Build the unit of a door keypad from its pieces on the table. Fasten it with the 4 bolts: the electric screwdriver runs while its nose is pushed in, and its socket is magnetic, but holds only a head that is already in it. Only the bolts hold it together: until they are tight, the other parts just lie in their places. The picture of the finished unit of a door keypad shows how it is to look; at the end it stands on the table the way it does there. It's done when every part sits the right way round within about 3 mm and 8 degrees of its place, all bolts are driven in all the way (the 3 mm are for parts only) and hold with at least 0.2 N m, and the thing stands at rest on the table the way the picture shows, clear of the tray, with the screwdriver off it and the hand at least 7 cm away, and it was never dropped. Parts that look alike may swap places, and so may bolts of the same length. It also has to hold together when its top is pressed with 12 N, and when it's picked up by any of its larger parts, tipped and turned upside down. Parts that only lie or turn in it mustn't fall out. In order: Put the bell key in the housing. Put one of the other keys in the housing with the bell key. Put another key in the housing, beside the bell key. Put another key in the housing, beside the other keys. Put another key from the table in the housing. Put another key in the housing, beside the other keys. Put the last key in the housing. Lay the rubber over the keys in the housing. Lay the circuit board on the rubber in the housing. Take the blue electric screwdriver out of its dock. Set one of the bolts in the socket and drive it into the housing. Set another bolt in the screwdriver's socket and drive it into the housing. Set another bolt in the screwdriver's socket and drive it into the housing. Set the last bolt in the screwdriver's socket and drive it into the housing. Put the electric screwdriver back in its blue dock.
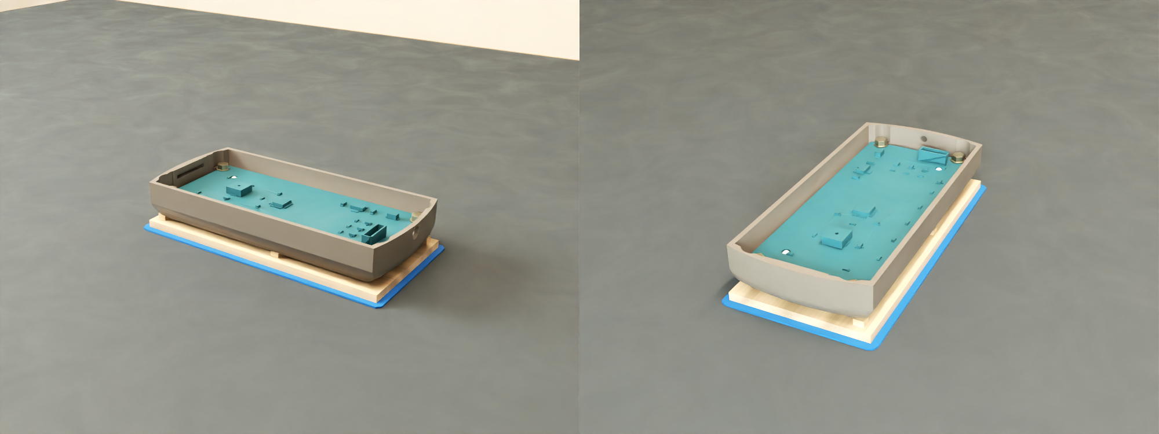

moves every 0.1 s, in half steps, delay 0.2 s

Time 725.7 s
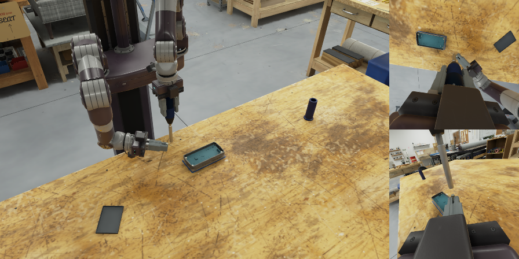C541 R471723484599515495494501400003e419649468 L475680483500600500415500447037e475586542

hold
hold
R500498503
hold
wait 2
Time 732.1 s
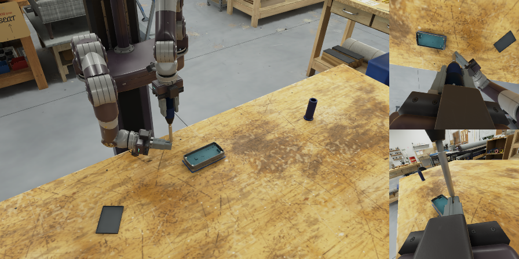C541 R475721483599515494494501400003e424647470 L475680483500600500415500447037e475586542

R500486503500500497500
R502486501
R502486501
hold
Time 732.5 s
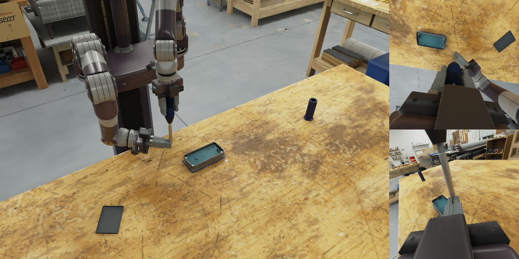C541 R475719484599515494494501400003e424645470 L475680483500600500415500447037e475586543

R500496503
R500502503
R500506503
hold
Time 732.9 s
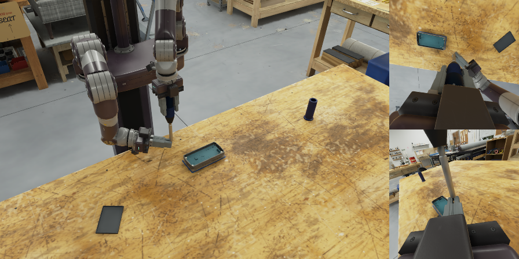C541 R475718483599515494494501400003e424644470 L475679483500600500415500447037e475586543

R500500503
hold
hold
hold
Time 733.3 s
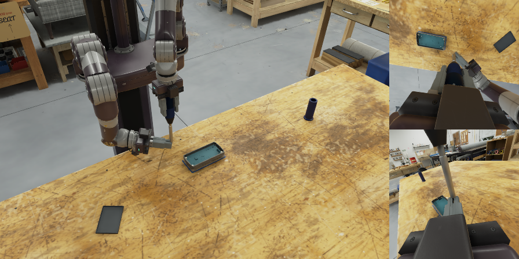C541 R475720484599514494494501400002e424645470 L475680483500600499415500447037e475586543

hold
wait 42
R500498503500500500527
hold
hold
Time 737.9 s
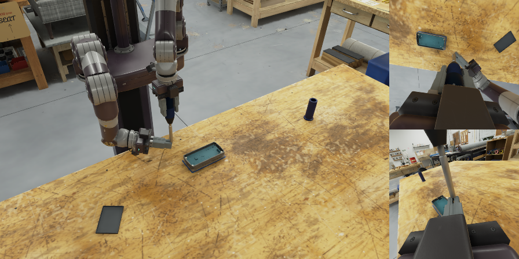C541 R475720484599514494494501400003e424645470 L475680483500600500415500447037e475586543

hold
R496498502
R478496499499500502500
R462494495499498504500
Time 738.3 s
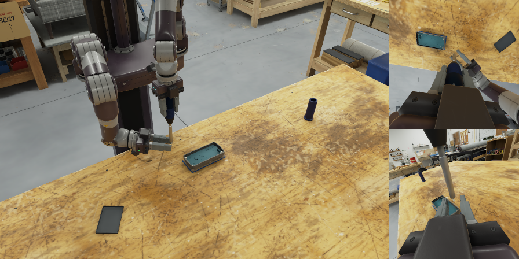C541 R475720484599514494494501400030e424645470 L475680483500600500415500447037e475586542

R464498492498496516500
R477504491499492529500
R486506482499494536500
R488508472498498538500 L504496505
